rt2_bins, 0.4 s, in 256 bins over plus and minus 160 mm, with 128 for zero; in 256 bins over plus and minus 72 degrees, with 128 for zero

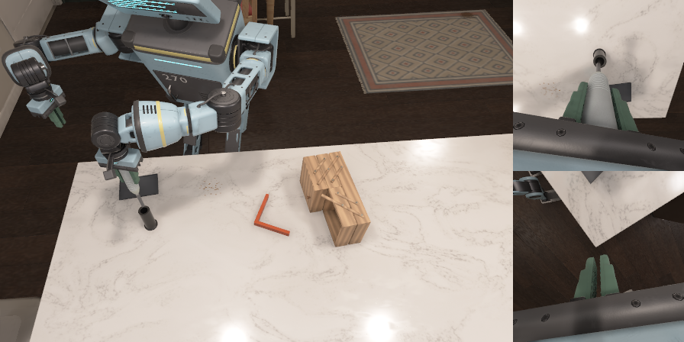R 406 -351 283, 1 0 -100, 100 0 1, 7. L 560 -8 289, 0 0 -100, 10 -99 0, 32. Base. Camera 1061 533 1166, -57 -17 -80, -27 96 -1

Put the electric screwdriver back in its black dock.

0 128 128 128 128 128 128 235 129 126 124 128 128 128 252 128 128 128
